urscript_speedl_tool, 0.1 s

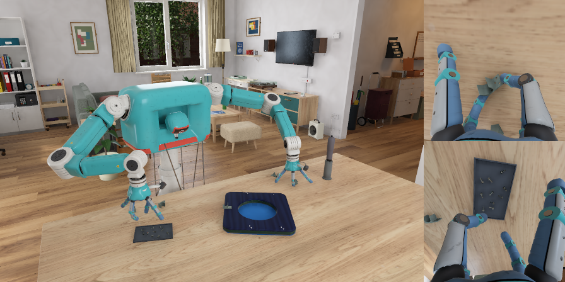R -275 604 947, 0 100 0, -48 0 -88, 37, tips 0 -25 123, 96 0 109, 0 26 123, -94 0 111. L 410 687 1353, 9 100 -3, -26 0 -97, 32, tips 0 22 123, 87 0 116, 0 -23 123, -86 0 116. Base. Camera 703, -1 32 95, 100 2 0

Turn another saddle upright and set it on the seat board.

speedl(in_tool([0.000, 0.000, 0.000, 0.00, 0.00, 0.00]), a=5) # right
rq_move(179) # right
set_thumb([0.000, 0.000, 0.000]) # right
set_index([0.000, 0.000, 0.000]) # right
set_middle([0.000, 0.000, 0.000]) # right
set_ring([0.000, 0.000, 0.000]) # right
speedl(in_tool([-0.008, 0.001, 0.007, 0.03, -0.06, 0.00]), a=5) # left
rq_move(226) # left
set_thumb([0.000, 0.000, 0.000]) # left
set_index([0.000, 0.000, 0.000]) # left
set_middle([0.000, 0.000, 0.000]) # left
set_ring([0.000, 0.000, 0.000]) # left
set_base([0.000, 0.000, 0.00])
